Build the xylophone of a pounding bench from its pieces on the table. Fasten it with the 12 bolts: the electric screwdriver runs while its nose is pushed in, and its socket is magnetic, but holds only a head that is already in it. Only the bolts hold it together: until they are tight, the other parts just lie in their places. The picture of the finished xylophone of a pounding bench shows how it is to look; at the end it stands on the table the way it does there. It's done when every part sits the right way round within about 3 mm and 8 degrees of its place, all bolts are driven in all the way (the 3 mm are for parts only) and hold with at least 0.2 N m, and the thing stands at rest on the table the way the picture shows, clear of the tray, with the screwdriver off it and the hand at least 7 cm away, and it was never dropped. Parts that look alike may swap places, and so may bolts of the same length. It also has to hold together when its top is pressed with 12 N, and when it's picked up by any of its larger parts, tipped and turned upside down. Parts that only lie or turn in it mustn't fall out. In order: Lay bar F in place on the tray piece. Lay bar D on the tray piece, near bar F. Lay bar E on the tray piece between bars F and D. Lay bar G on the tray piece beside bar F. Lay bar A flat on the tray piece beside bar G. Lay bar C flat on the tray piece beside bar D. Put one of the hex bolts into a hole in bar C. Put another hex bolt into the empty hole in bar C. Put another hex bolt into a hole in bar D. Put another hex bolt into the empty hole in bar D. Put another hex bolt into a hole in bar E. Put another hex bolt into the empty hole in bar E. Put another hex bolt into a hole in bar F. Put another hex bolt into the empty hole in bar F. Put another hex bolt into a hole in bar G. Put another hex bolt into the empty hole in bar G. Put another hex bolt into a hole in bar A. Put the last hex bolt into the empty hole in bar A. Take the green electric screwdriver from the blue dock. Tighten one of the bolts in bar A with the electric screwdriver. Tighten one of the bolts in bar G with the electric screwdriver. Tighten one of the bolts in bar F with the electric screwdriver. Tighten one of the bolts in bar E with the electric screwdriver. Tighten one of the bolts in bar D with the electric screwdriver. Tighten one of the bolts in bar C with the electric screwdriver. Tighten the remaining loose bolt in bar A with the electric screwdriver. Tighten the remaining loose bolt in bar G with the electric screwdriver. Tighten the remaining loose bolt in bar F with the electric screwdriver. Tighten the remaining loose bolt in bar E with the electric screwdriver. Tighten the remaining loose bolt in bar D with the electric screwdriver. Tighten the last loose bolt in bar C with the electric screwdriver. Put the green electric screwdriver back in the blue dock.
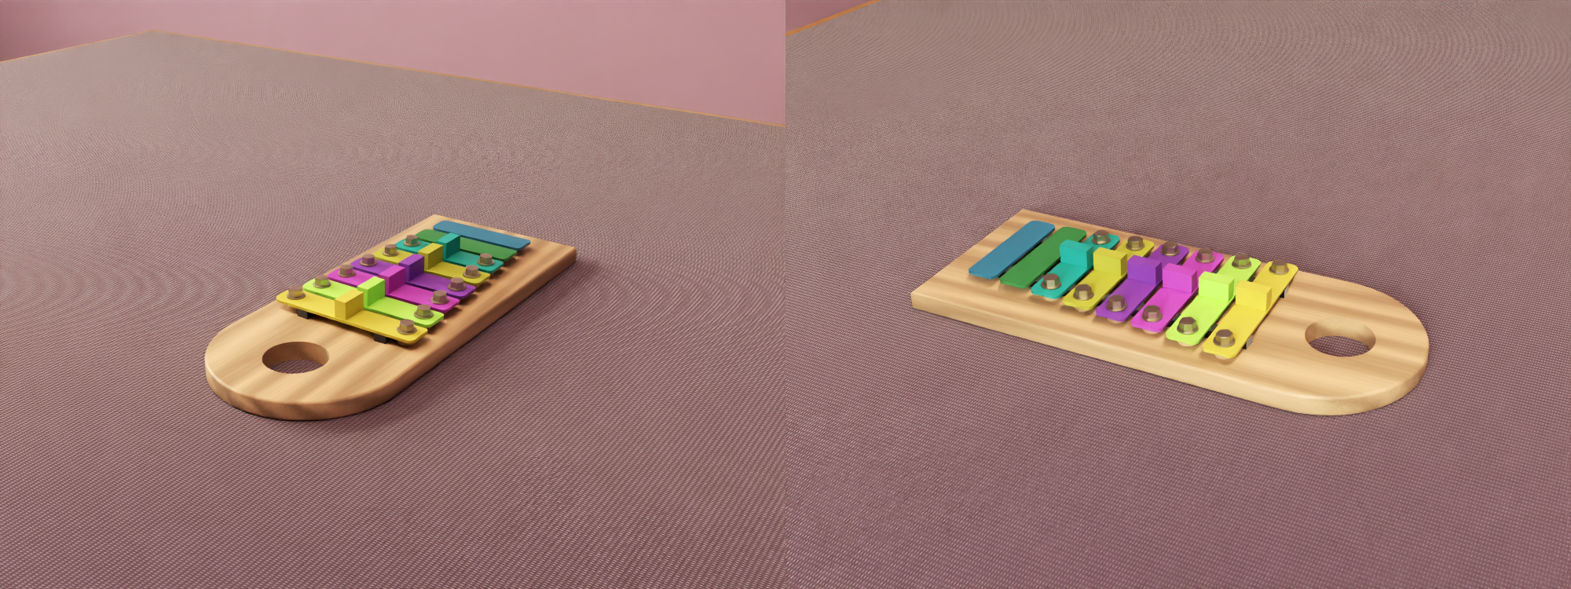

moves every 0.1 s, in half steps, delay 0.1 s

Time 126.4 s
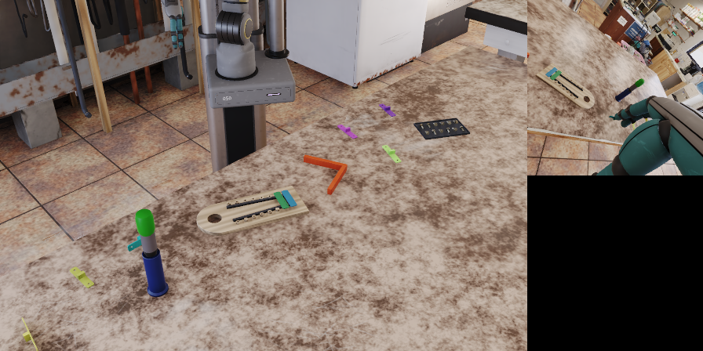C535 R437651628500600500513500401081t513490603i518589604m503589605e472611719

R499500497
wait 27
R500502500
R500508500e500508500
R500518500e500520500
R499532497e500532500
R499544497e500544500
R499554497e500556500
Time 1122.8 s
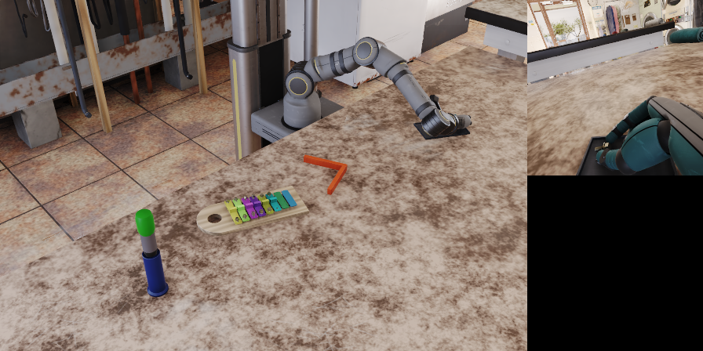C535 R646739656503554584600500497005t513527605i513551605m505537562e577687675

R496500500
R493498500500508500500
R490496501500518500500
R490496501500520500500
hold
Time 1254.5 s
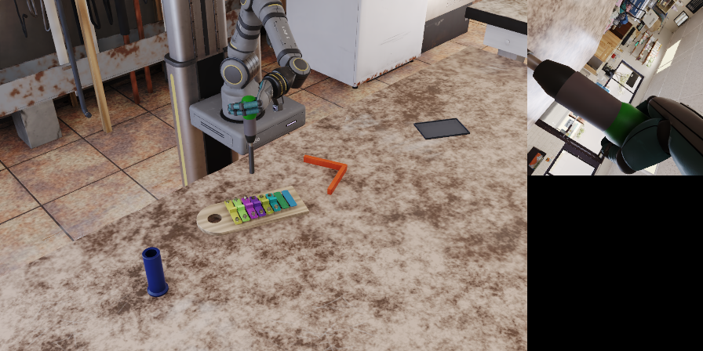C535 R476668555403514478520485403000t513535602i517540603m504536601e490634660

hold
R500498500500500500500
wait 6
R500506504497500501500
R503516511492500505500
R507534527485498510500
R510550541477498514500
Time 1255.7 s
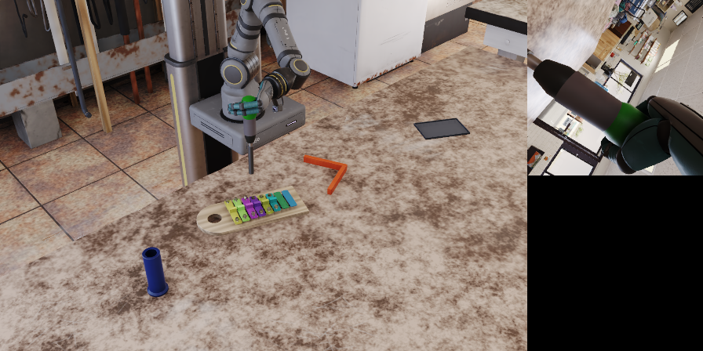C535 R476669556403512478520484403000t513535602i517540603m504536601e491634660

R512560547474500517500
R511562544474500517500
R508556530478500513500
R503546518
R499534506
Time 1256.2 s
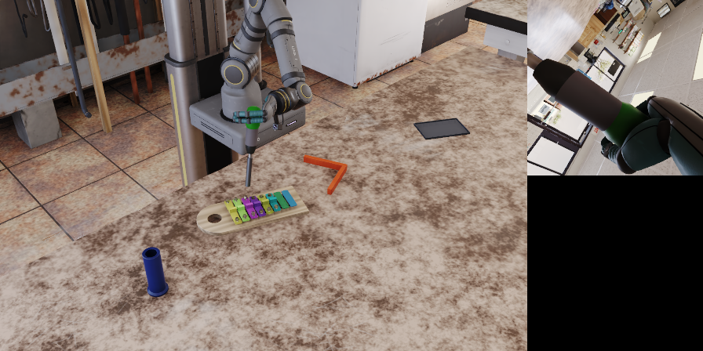C535 R478680564403497476524470407000t513535602i517540603m504536601e498636659

R497524501
R498514499500502500500
hold
hold
hold
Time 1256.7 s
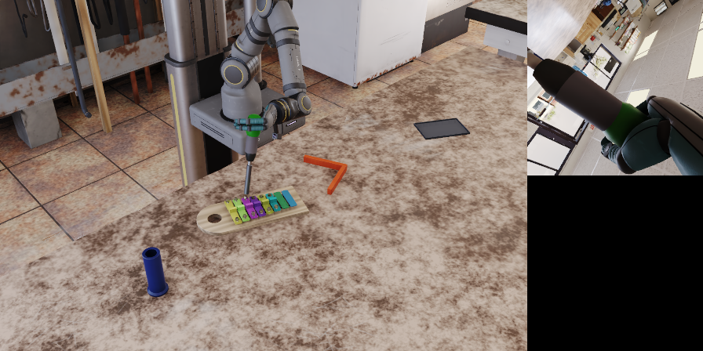C535 R478685565403495477524468408000t513535602i517540603m504536601e503639657

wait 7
R498502499
R498504496
R498506496
R498506496
R498506499
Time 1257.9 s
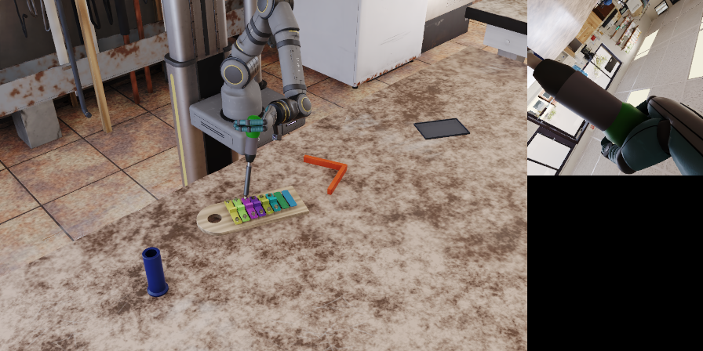C535 R478685565403495477524469408000t513535602i517540603m504536601e503640656

R498506499
R499506497
R499506497
R499508497
R499510497
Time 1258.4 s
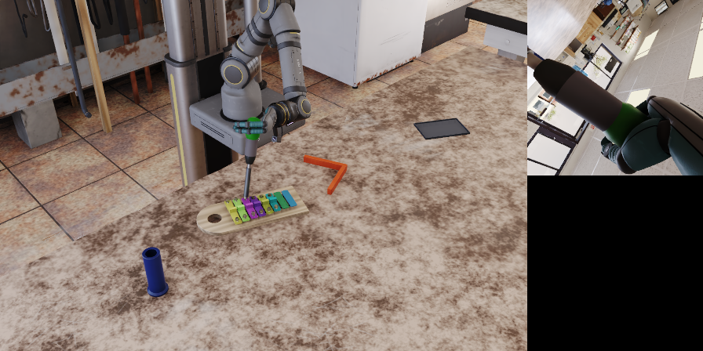C535 R478687565403495477524468408000t513535602i517540603m504536601e504640655

R499510497
hold
hold
hold
hold
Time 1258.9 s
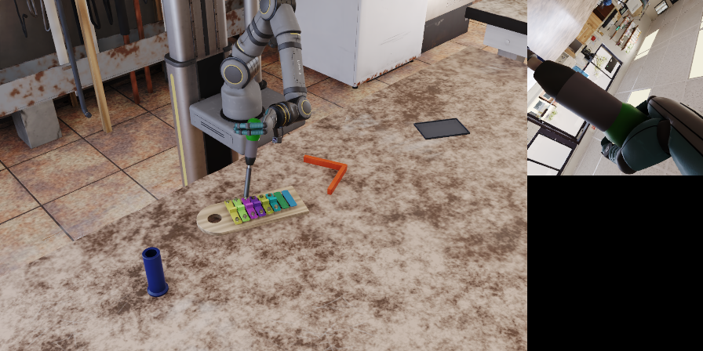C535 R478688565403496477523468408000t513536602i517540603m504536601e505640655

hold
hold
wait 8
R498500496
R493498489505500499500
R486498477511500493500
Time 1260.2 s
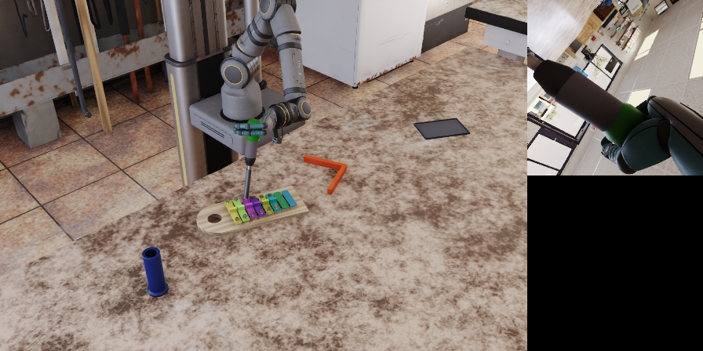C535 R477688564403496477523469408000t513536602i517540603m504536601e504640655

R479498469518500490500
R476498462522500487500
R476500462520498486500
R478502466519500488500
R483506474515500490500
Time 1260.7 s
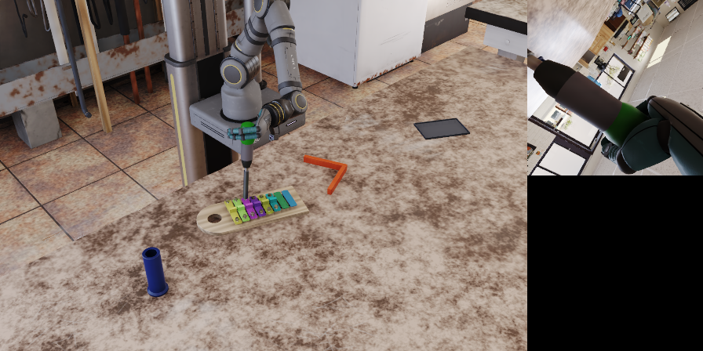C535 R473688558403508477521479405000t513536602i517540603m504536601e500638654

R486508480511500493500
R489510484509498493500
R489510484508500495500
R492508486507500497500
R496508491
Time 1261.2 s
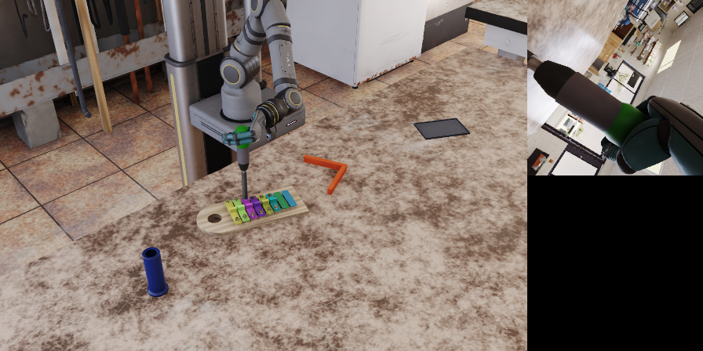C535 R471689554404514478520484403000t513536602i517540603m504536601e499638653

R499506497
hold
R500504500499500502500
hold
hold
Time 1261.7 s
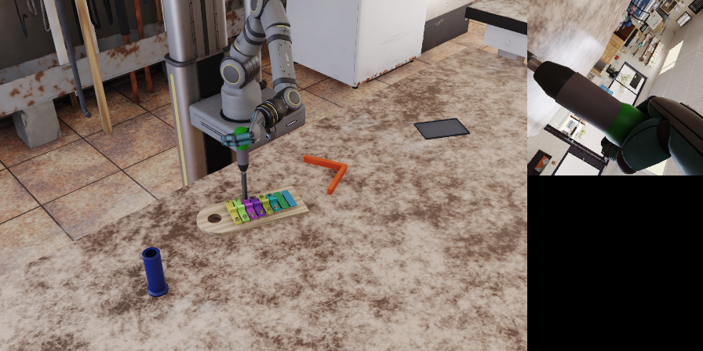C535 R470689554404515478520485403000t513536602i517540603m504536601e498638653

hold
hold
hold
hold
hold
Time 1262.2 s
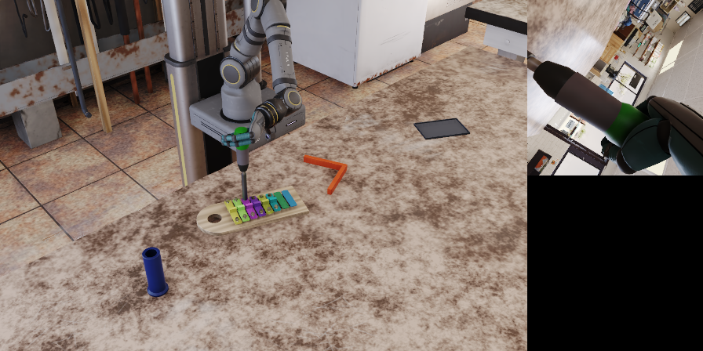C535 R470689554404515478520485403000t513536602i517540603m504536601e498638653

hold
hold
hold
R501508498
R501514498
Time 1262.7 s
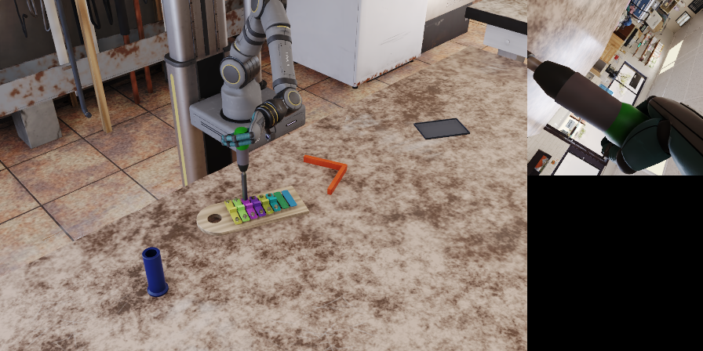C535 R470689554404515478520485403000t513536602i517540603m504536601e499638653

R500516500
R500514500
hold
R501514498
hold
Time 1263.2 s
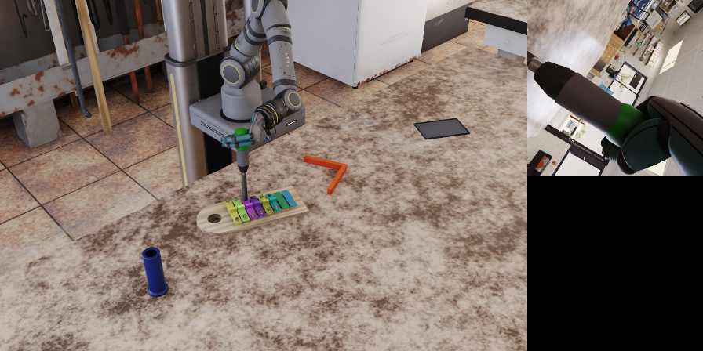C535 R470690554404516478520484403000t512536602i517540603m504536601e499639653

hold
Rt504524487i498483491
hold
hold
Rt504521489
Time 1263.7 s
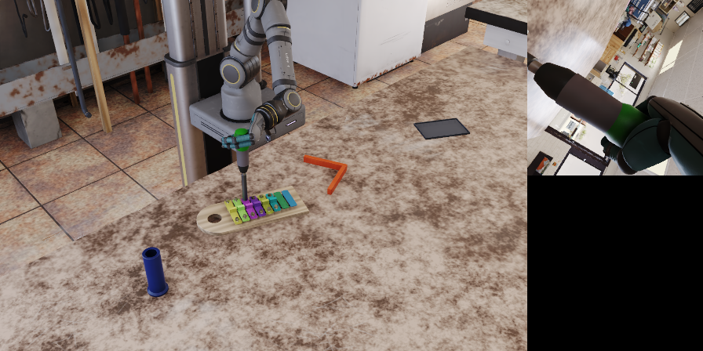C535 R470691554404516477520484403000t512538600i518542604m504536601e499639653

hold
hold
hold
hold
Rt505521489
Ri498481489
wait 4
R501452498
R499366497
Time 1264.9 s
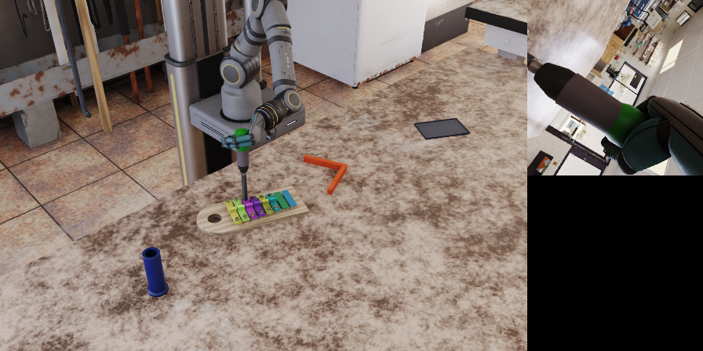C535 R471690554404516478520485403000t512538600i517541604m504537601e498638653

R497336498
R495374501
Rt504520490
hold
hold
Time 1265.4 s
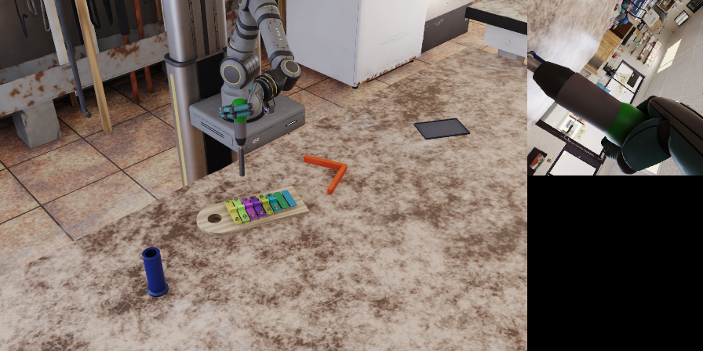C535 R470669554404514478520485403000t512537601i517542604m504536601e489633659

hold
hold
R500498500500500500500
hold
hold
hold
Ri498480489
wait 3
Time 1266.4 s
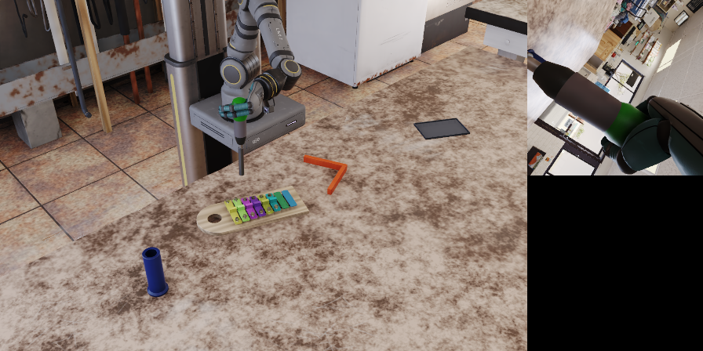C535 R470668554403513478520485403000t512537601i518541603m504536601e489633659

Ri498480488
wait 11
Ri498480488
Rt505519491
hold
hold
hold
hold
hold
hold
hold
hold
hold
R497504501499500497500
R490512508496500495500
R478528517491500492500
R459546529485500486500
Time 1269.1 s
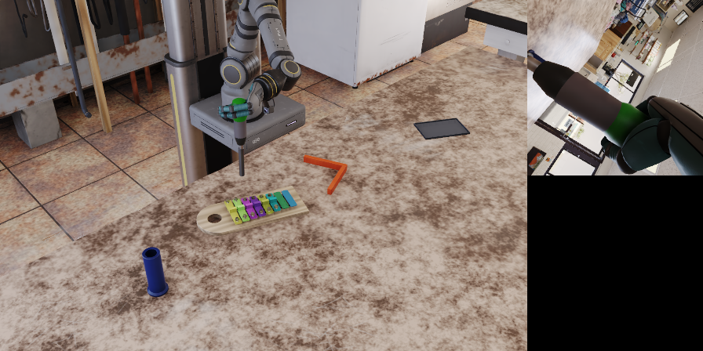C535 R469670554404514477520483403000t512537601i518541603m504536601e488633660

R451560536480500483500
R449566535478500482500
R460564527481500484500
R474554517i498479488
R488540509494500494500
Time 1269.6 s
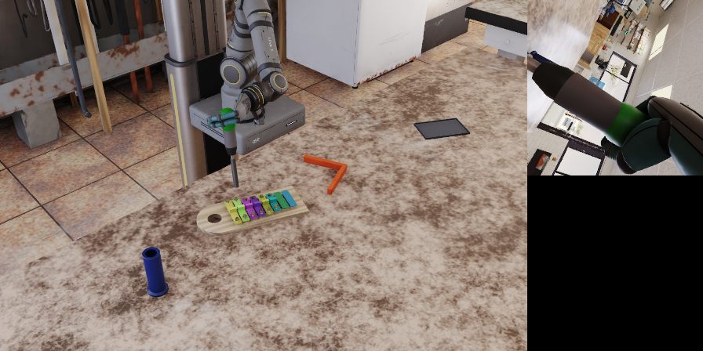C535 R461681560405520475518470406000t512537601i518541603m504536601e486632660

R496526502
R501516498i498479487
hold
hold
hold
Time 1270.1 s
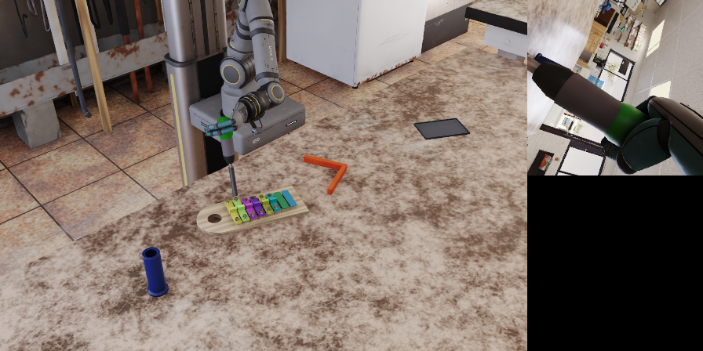C535 R460687561406521474518467407000t512537601i518541603m504536601e488633658

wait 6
R500502500i498479487
R500504500
R500506500
R501506498
R501506498
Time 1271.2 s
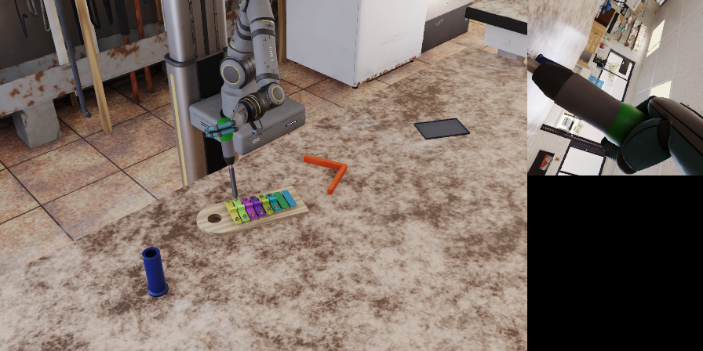C535 R460688561406521475518467407000t512537601i518541603m504536601e489634658

R501506498
R501506498
R501506498
R501508498t505519491
R501512498
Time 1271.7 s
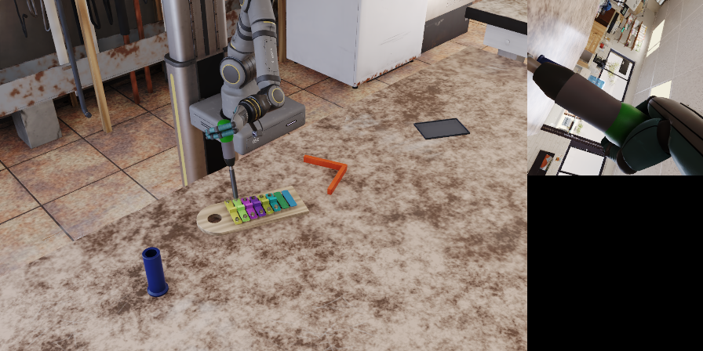C535 R460689561406522475517467407000t512537601i518541603m504536601e490634657

R501510498500500500500
R501508498
hold
hold
hold
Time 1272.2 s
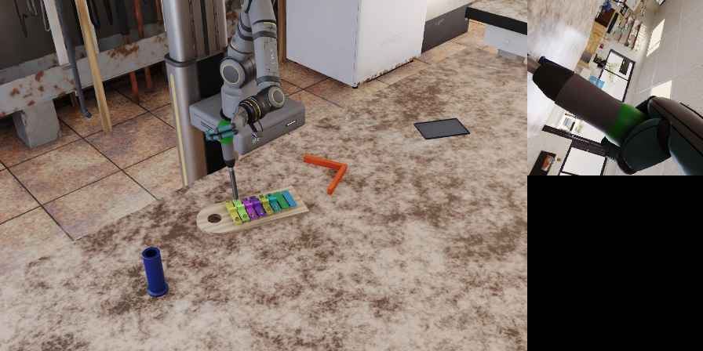C535 R460690561406522474517467407000t512537601i518541603m504536601e491634657

hold
hold
hold
Rt505518492
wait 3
Rt505519491
hold
R502502497i498478486
hold
R506500490505500503500
R512496479512500507500
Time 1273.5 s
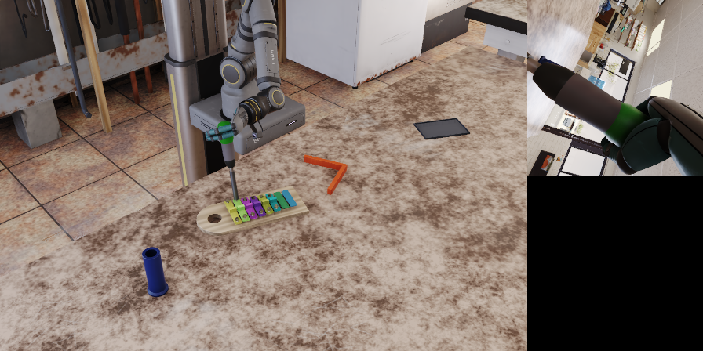C535 R460690561406522475517467407000t512537601i518541603m504536601e491635657

R520496470516500512500
R522498467518500513500
R520502470516500512500
R514506476514500508500
R511510478512500507500
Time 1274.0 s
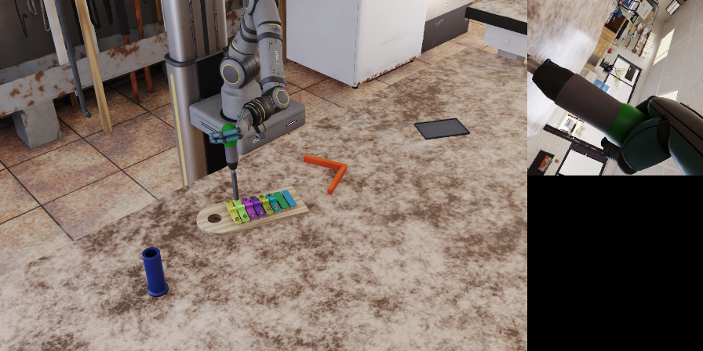C535 R463689556404518477519478404000t512537601i518541603m504536601e495637654

R510510480510498506500
R509510482509498505500
R506508490
Rt505518492
R498508499
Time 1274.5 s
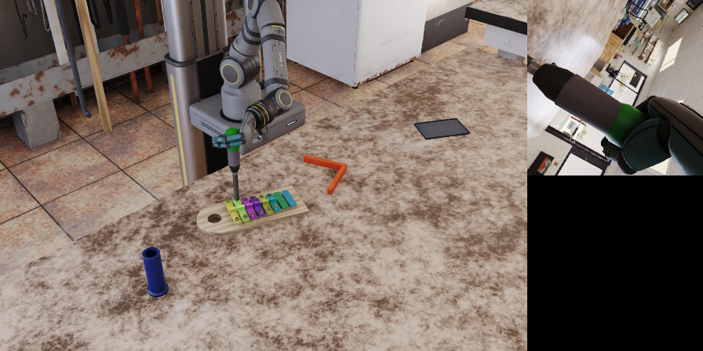C535 R465690553404517477520483403000t512537601i518540603m504536601e496638652

R498506499
hold
hold
hold
hold
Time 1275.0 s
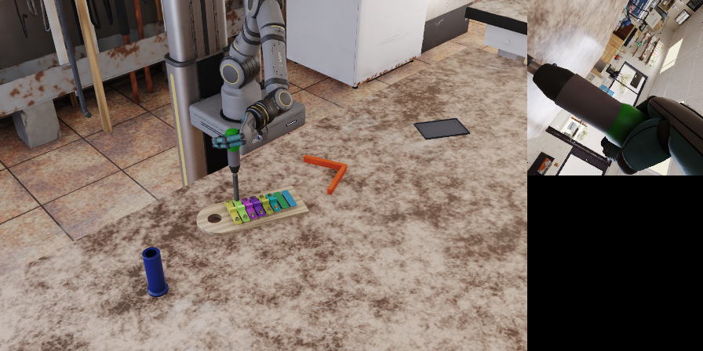C535 R465690553404517477520484403000t512537601i518540603m504536601e496638652

hold
hold
hold
hold
hold
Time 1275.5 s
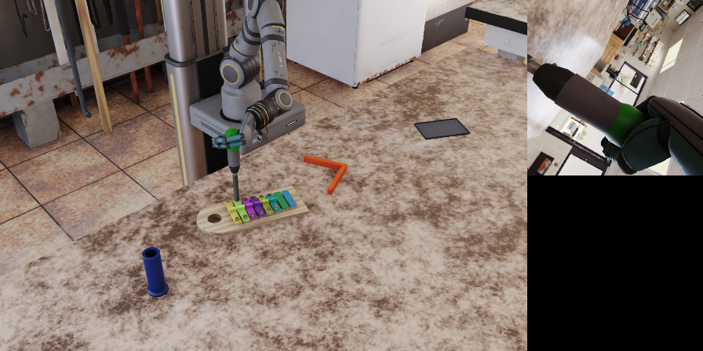C535 R465690553404517477520484403000t512537601i518541603m504536601e496638652

hold
hold
R500506500
R500510500
R500512500
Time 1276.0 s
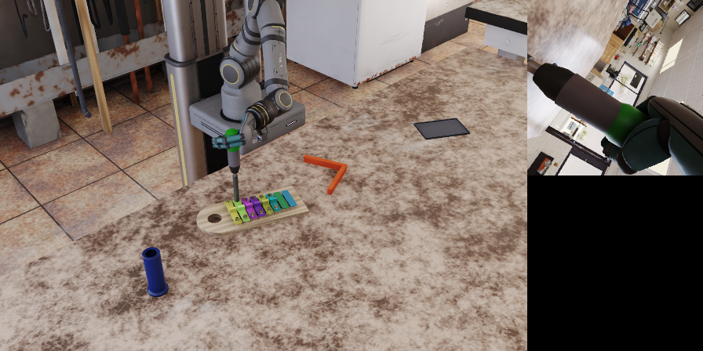C535 R465690553404517477520484403000t512537601i518541603m504536601e497638652

R501512498
hold
R501510498
R498512499
hold
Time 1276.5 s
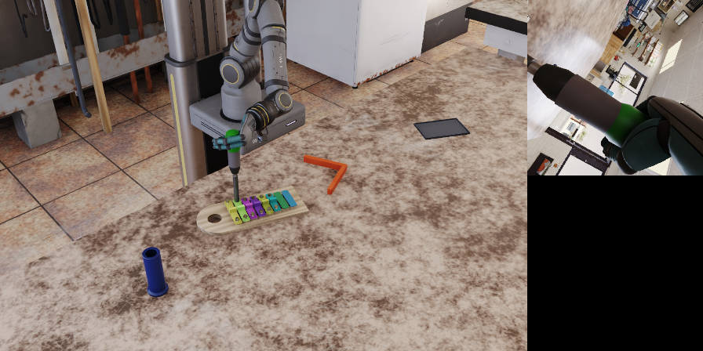C535 R465691553404518477521483404000t512537601i517540603m504536601e497638652

hold
hold
hold
hold
hold
Ri498478485
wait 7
Rt506518492
hold
hold
R501476498
R501390498
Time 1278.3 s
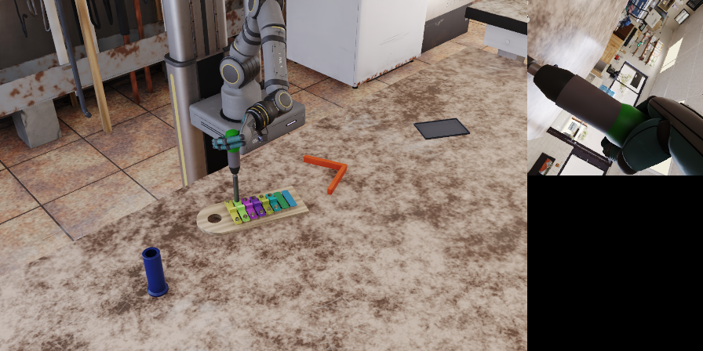C535 R465691553404518477520483403000t512537601i517540603m504536601e496638652

R498332499i498478486
R496352502
hold
R498472499
hold
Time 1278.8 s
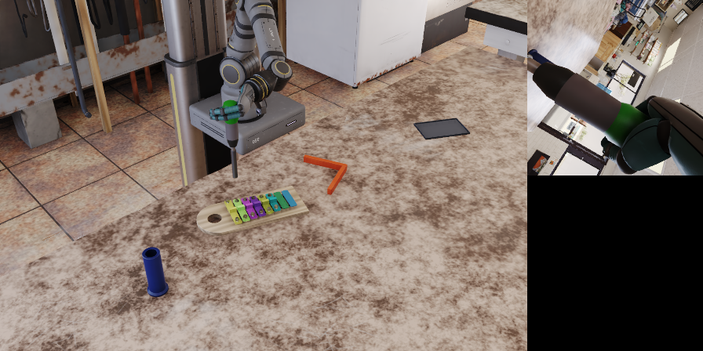C535 R465669553404517477521484403000t512537601i518540603m504536601e486633660

hold
R500498500
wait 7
R496504500499502497500
R488514497499502495500
R472532497499500490500
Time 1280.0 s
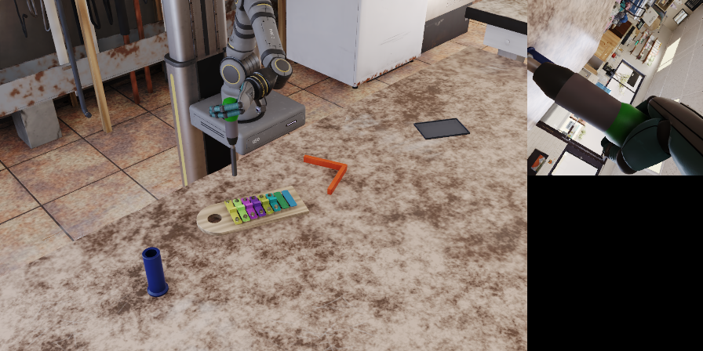C535 R465668553404516477520484403000t512537601i518540603m504536601e486633660

R453550497499500486500
R441564497500500481500
R441568497500500481500
R453562497500500484500
R471552499
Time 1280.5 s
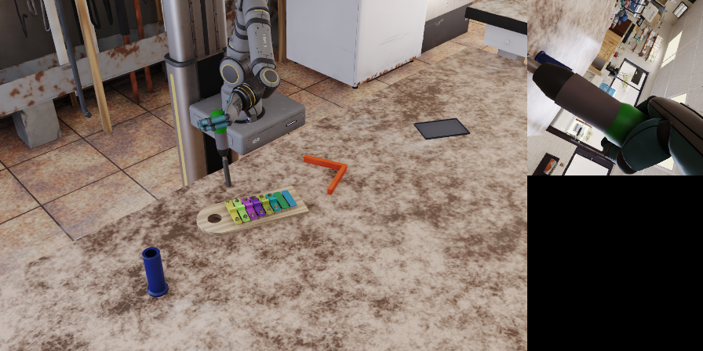C535 R455680552406526477518481404000t512537601i518540603m504536601e487633657

R487538499
R497526501
R500516500i498477485
hold
R501502498
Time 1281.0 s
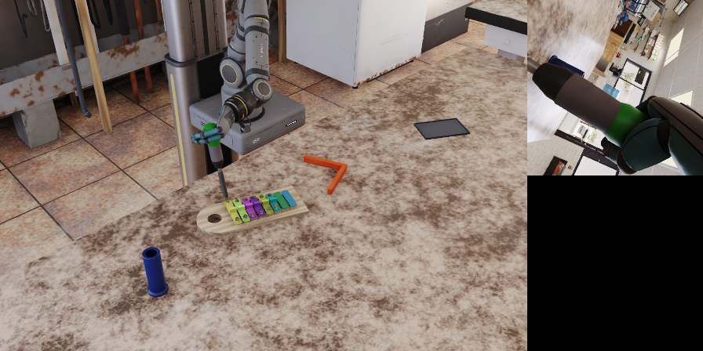C535 R452687552407528477518481403000t512537601i518540603m504536601e488634655

hold
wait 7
R500502500499500497500
R502504501
R503508499
R503508499
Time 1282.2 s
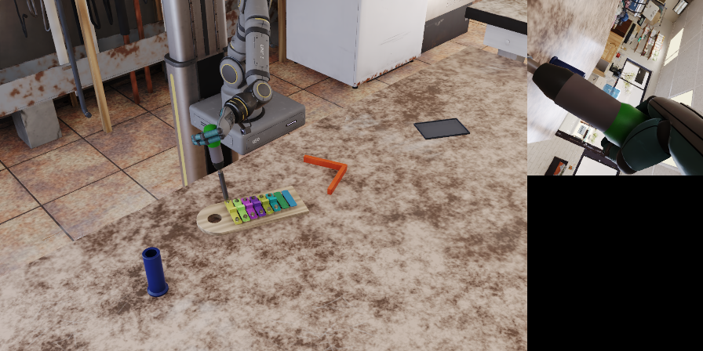C535 R452688552407529477517480404000t512537601i517540603m504536601e489635655

R503506499
R502504501
R502504501501500498500
R500504500e509502501
R501506498
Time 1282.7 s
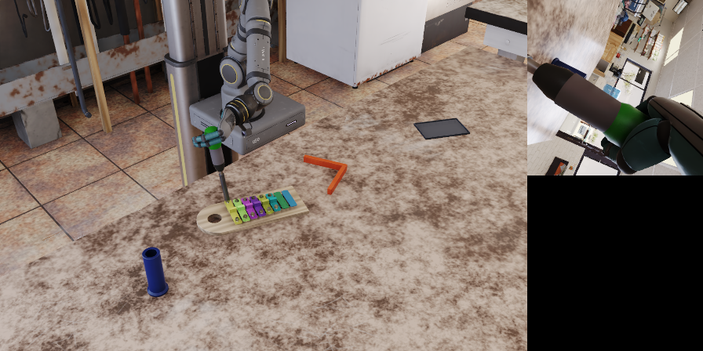C535 R453689552407529477517480404000t512537601i517540603m504536601e490635654

R501508498
R503510499
R503510499
R503510499
hold
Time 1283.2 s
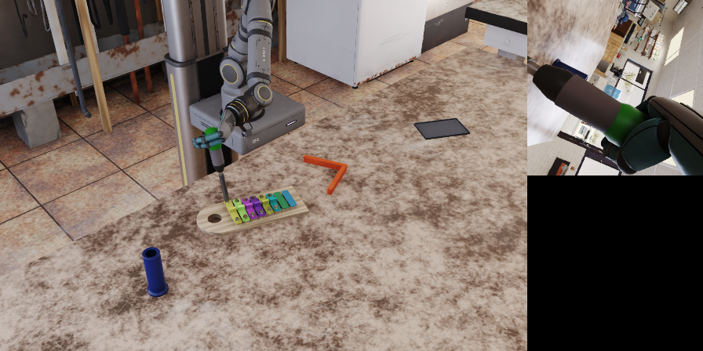C535 R453690552407530477517480403000t512537601i517540603m504536601e491635654

hold
hold
hold
hold
hold
